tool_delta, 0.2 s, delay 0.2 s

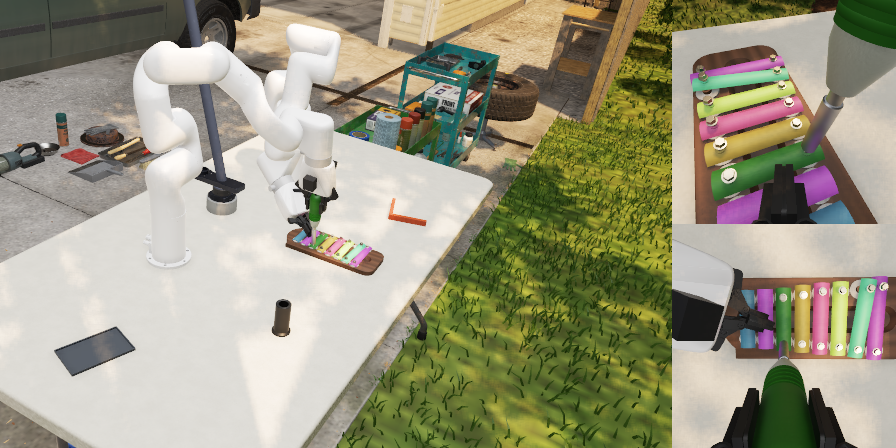R 44 829 1565, 6 98 18, 90 2 -43, 35. L 33 961 1641, 58 56 -59, -71 -1 -70, 0. Camera 1010, 6 49 87, 99 -12 0

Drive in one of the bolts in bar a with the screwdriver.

R509499502499494500490 L495498501500499500501
